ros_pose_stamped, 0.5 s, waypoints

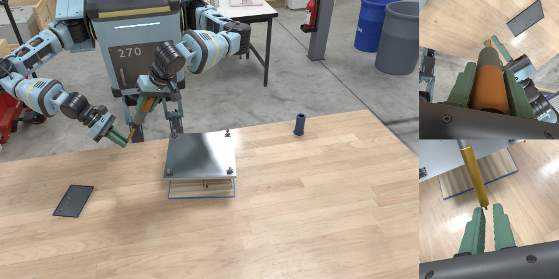R 465 -105 186, 24 66 -71, 94 -34 0, 12. L 500 -7 340, -17 -48 -86, 41 -83 38, 34. Base. Camera 1445 56 927, -77 12 -62, 18 98 -4
right_pose: {position: {x: 0.4651, y: -0.1050, z: 0.1862}, orientation: {x: -0.757, y: -0.530, z: -0.312, w: 0.220}}
right_gripper: {position: 0.0119}
left_pose: {position: {x: 0.5002, y: -0.0070, z: 0.3400}, orientation: {x: 0.947, y: 0.183, z: -0.135, w: 0.227}}
left_gripper: {position: 0.0344}
base: {forward: 0.0000, left: 0.0000, turn_left: 0.000}

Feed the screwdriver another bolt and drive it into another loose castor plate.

right_pose: {position: {x: 0.4704, y: -0.1410, z: 0.1690}, orientation: {x: -0.794, y: -0.506, z: -0.268, w: 0.206}}
left_pose: {position: {x: 0.5186, y: 0.0336, z: 0.3535}, orientation: {x: 0.955, y: 0.188, z: -0.117, w: 0.200}}
left_gripper: {position: 0.0009}
base: {forward: 0.0001, left: 0.0001, turn_left: 0.000}
